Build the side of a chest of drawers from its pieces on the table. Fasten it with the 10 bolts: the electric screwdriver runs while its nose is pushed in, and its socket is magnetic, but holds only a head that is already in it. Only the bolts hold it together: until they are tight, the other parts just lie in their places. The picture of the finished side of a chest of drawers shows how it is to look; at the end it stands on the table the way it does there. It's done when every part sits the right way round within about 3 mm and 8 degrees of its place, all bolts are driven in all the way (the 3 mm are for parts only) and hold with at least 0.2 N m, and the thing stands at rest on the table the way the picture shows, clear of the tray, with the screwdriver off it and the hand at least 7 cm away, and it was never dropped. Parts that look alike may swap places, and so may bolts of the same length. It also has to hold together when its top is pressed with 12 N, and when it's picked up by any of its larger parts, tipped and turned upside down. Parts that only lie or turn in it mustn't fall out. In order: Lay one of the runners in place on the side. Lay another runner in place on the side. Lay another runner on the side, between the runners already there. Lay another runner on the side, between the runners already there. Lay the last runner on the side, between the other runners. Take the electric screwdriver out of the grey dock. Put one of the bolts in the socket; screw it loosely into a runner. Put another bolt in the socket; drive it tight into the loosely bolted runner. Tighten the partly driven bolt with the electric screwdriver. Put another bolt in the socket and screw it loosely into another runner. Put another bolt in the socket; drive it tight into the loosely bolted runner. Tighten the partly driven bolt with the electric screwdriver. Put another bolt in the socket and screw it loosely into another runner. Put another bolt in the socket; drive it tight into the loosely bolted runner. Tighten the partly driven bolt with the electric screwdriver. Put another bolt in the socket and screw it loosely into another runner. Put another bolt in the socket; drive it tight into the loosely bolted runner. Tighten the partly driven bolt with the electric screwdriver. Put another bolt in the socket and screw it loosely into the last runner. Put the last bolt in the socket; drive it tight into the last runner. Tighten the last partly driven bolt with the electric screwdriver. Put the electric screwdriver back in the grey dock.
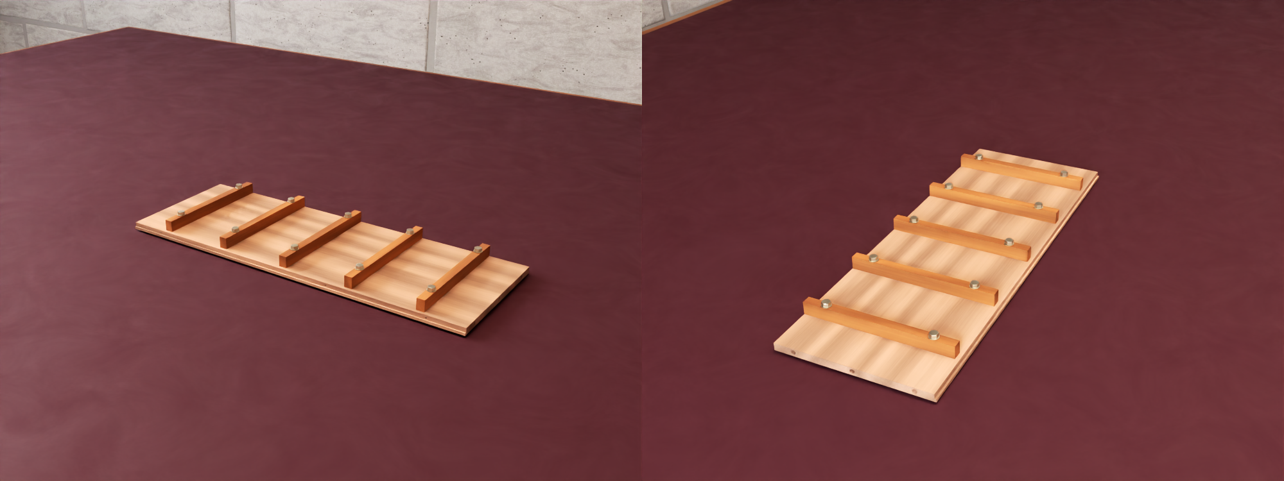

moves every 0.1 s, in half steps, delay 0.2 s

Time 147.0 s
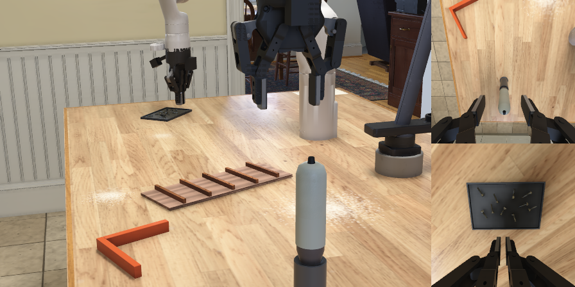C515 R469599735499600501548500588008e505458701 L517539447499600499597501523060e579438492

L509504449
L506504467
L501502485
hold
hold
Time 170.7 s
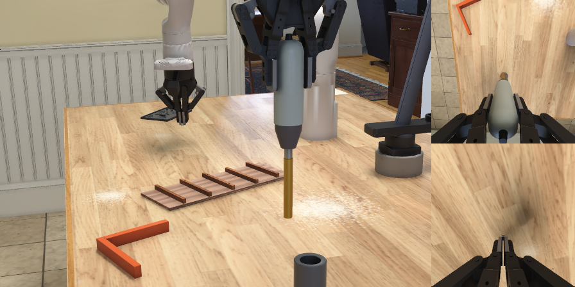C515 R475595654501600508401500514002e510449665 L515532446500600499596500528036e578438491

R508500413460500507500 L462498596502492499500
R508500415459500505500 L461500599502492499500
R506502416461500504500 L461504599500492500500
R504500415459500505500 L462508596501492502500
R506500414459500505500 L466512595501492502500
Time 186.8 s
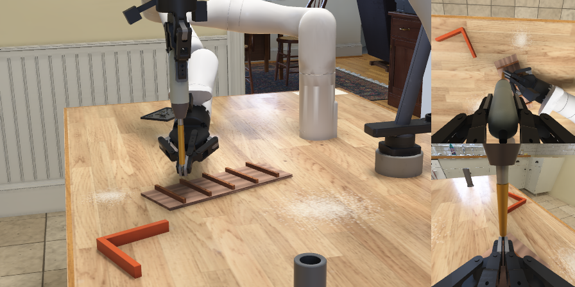C515 R479596556489543410401500513002e460522689 L478547551500600500474500597036e551448527

L500498500502530499500
L500498500500532500500
L501498502500532500500
L500498500502532499500
L500498500502532499500
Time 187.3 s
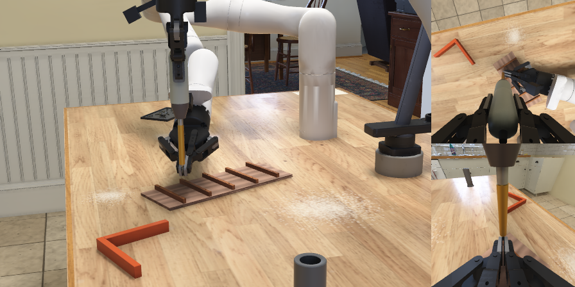C515 R479596556489543410401500513002e460522689 L478547551500600499500501600036e551448526

L500496500502532499500
L500498500502532499500
L498498501502530499500
L498498501502530499500
L500496500502532499500
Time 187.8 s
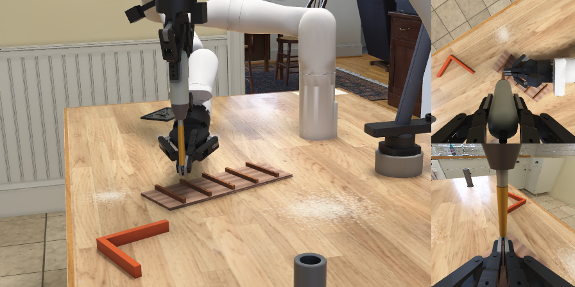C515 R479596556489543410401500513002e460522690 L478548551500600500527500596036e550448524

L500496500502532499500
L500496500502532499500
L500498500502532499500
L501498502500532500500
L501496502500532500500
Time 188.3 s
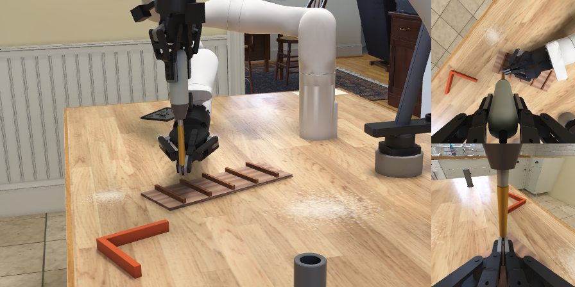C515 R479596556489543410401500513002e460522690 L478548552501600500556500583036e548449522

L500498500502530499500
L499498498502530499500
L500496500500532500500
L501496502500532500500
L500498500502526499500
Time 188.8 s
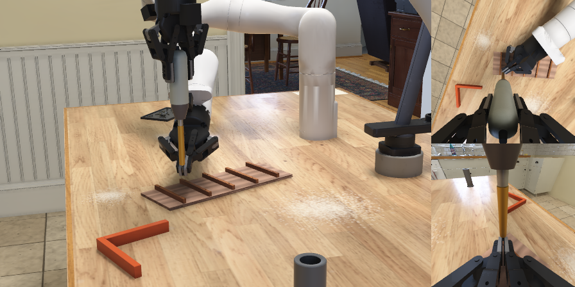C515 R479596556489543410401500513002e460522690 L478548552500600500578500562036e548449520

L499498498502506499500
L500498500500490500500
hold
hold
L500498500
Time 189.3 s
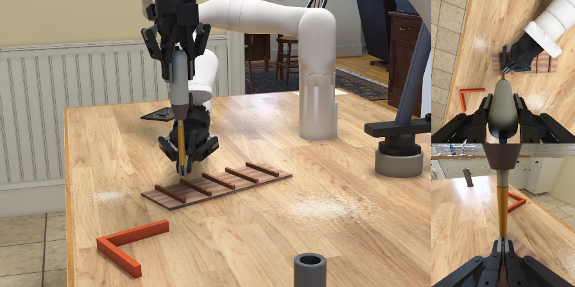C515 R479596556489543410401500513002e460522690 L478548552500600500584500555036e547449519

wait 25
R500500500500500500504
hold
hold
hold
hold
hold
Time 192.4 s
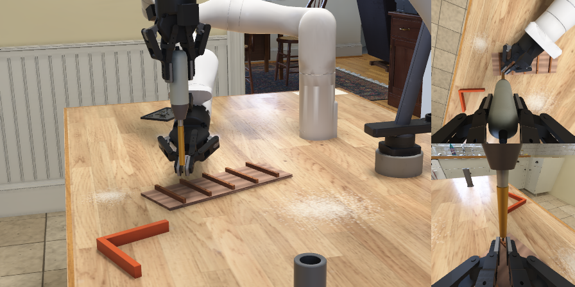C515 R479596556489543410401500513010e460522689 L478548552500600500584500555036e547449519

R501502502 L500496500
R501502508 L500492500
R502506514504500499500
R501510516510500499500 L500494500
R502514512516500499500
R500518506524500496500
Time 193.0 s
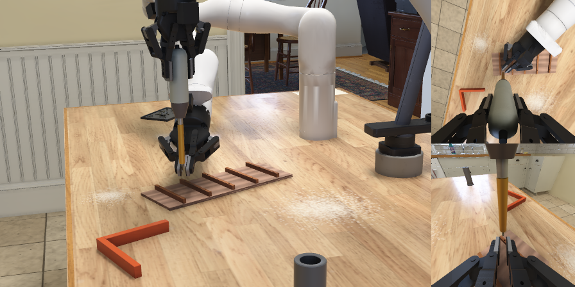C515 R479597557489544411401500513010e460521690 L478547552500600500584500555036e548449519

R500518500528500497500
R496518499530500496500
R497520499524500496500 L499498498
R497520499514502498500 L498502492
R503520501506500500500 L493510485
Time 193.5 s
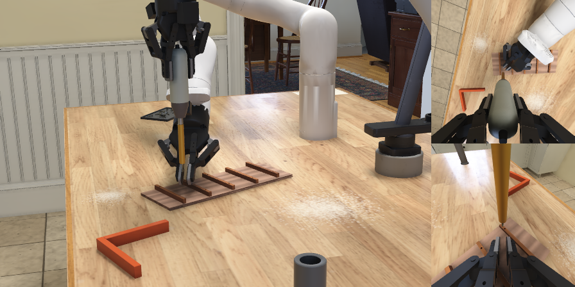C515 R479602559491564424401500512010e465498675 L478547552500600500584500555036e547449519

R500514500503500501500 L490518476
R499512503 L491526480
R501508502 L496528489
R501508502 L500526500
R501508502 L501522502
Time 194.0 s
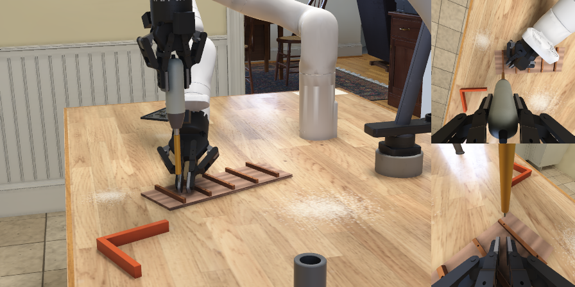C515 R479606559490567426401500513010e466495668 L476552548500600500584500555036e546449517

R501510504 L501518502
L501510502
L501504502
hold
hold
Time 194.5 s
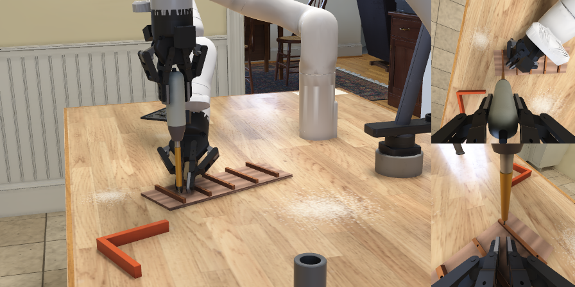C515 R479606559490567426401500513010e466496669 L476557548500600500584500555036e544450518

hold
hold
hold
hold
hold
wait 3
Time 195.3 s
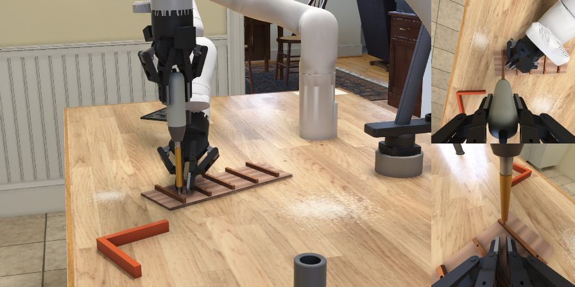C515 R479606559490566426401500513010e466496669 L476557548500600500584500555036e544450518

hold
hold
hold
hold
hold
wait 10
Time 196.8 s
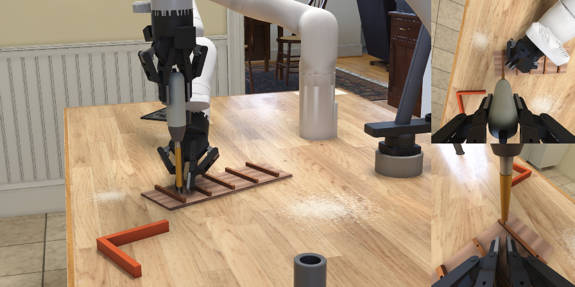C515 R479606559490566426401500513010e466496669 L476557548500600500584500555036e544450518

hold
hold
hold
hold
hold
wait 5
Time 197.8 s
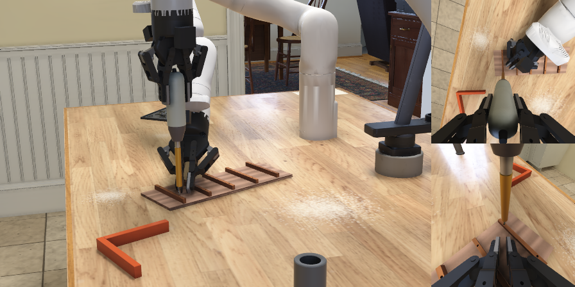C515 R479606559490566426401500513010e466496669 L476557548500600500584500555036e544450518

hold
hold
hold
hold
hold
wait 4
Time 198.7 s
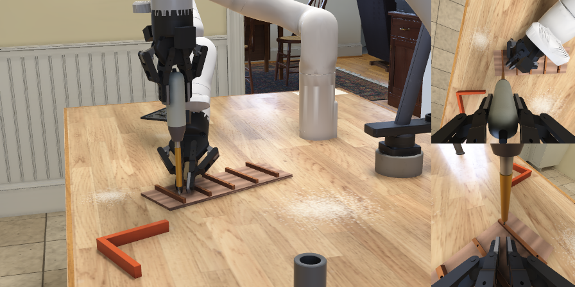C515 R479606559490566426401500513010e466496669 L476557548500600500584500555036e544450518

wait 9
L500500500
L501502497
hold
L500500500
hold
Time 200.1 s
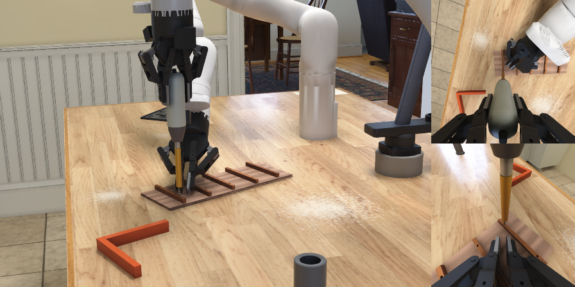C515 R479606559490566426401500513010e466496669 L476558548500600500584500555036e544450518

L500500500
L500502500
L500504500
hold
hold
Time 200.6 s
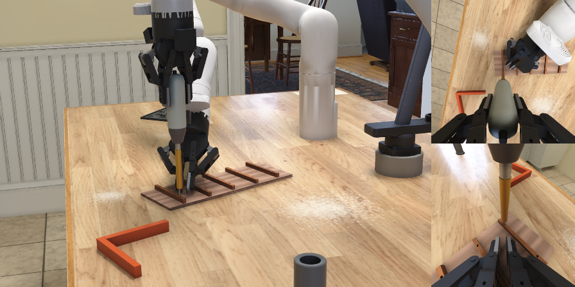C515 R479606559490566426401500513010e466496669 L476558548500600500584500555036e544450518

hold
L500498500
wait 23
L500500500
L500504500
L500506500
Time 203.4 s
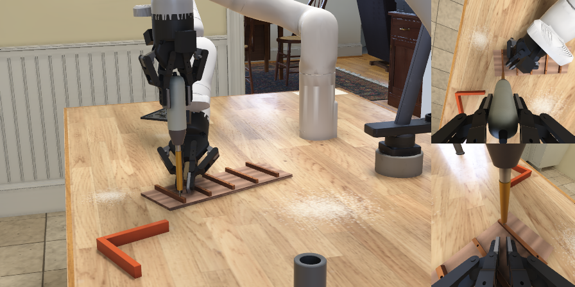C515 R479606559490566426401500513010e466496669 L476559548500600500584500555036e544451518

L500504500
L501502497
hold
L502500499
hold
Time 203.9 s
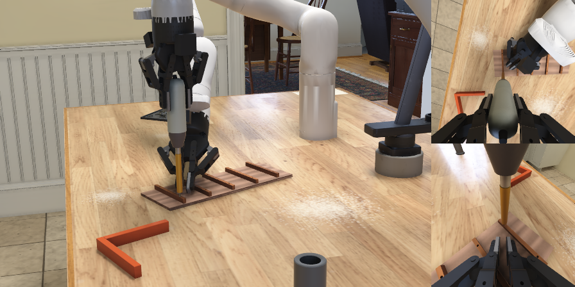C515 R479606559490566426401500513010e466496669 L476560548500600500584500555036e543451518

L501500502
L499498503
L498498501
L497500499
L499500496
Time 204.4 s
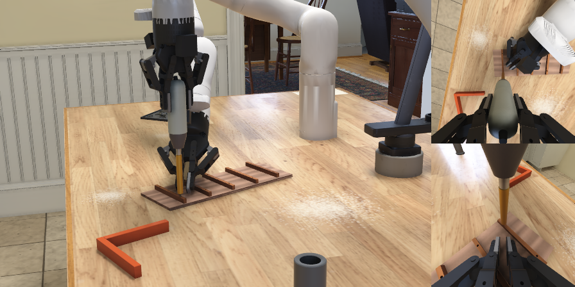C515 R479606559490566426401500513010e466496669 L476561548500600500584500555036e544451518

L503500497
L504500499
L503500503
L499500504
L497500503
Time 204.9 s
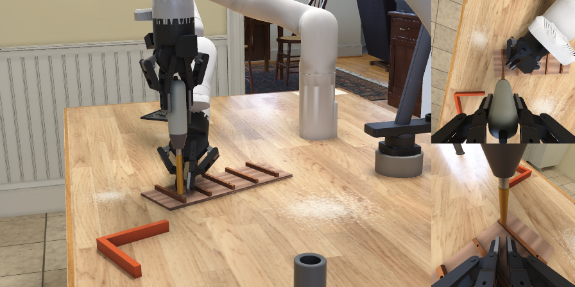C515 R479606559490566426401500513010e466496669 L476561548500600500584500555036e544451517

hold
L499500498
L501500497
hold
hold
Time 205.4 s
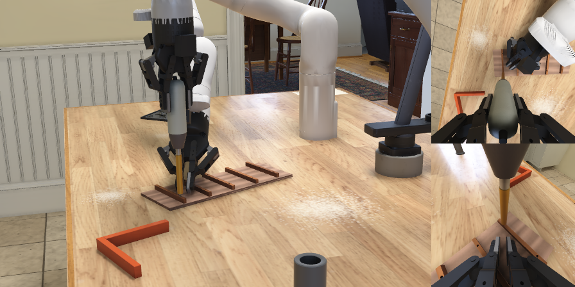C515 R479606559490566426401500513010e466496669 L476561548500600499584500555036e543451518

hold
Le495502491
hold
hold
hold
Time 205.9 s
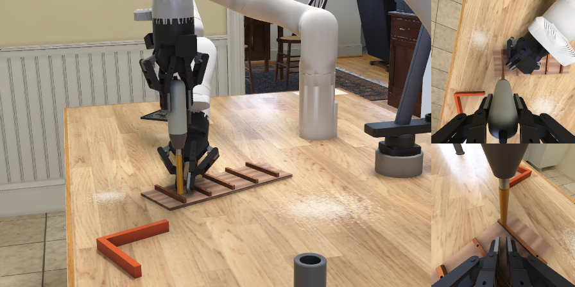C515 R479606559490566426401500513010e466496669 L476561548500600499584500555036e543451517

hold
hold
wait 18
L502504499
L504506499
L504508499
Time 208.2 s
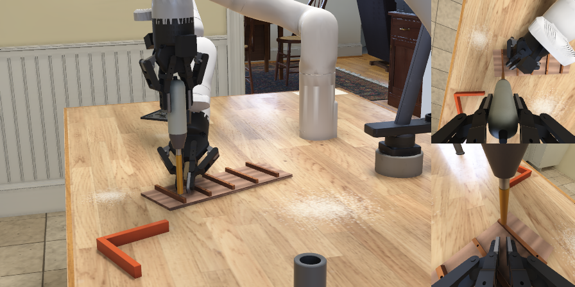C515 R479606559490566426401500513010e466496669 L476561548500600500584500555036e543451517

L502510499
hold
hold
L502508499
hold
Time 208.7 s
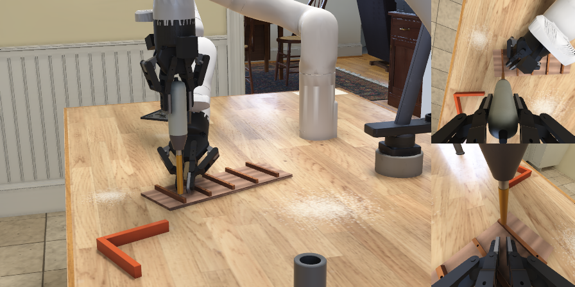C515 R479606559490566426401500513010e466496669 L477561548499600500584501555036e543451516

hold
hold
hold
L502508499
hold
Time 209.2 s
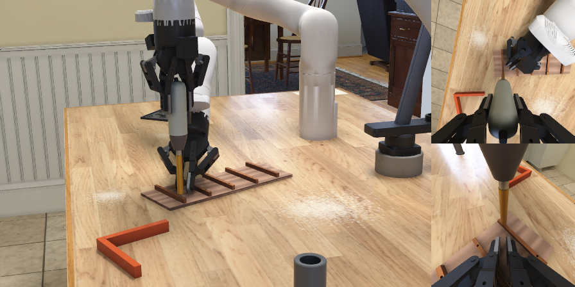C515 R479606559490566426401500513010e466496669 L477561548499600500584501555036e543451516

hold
hold
hold
hold
hold
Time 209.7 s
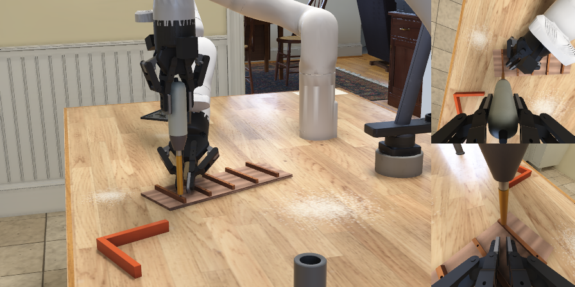C515 R479606559490566426401500513010e466496669 L477562548499600500584501555036e543451516

hold
hold
hold
hold
hold
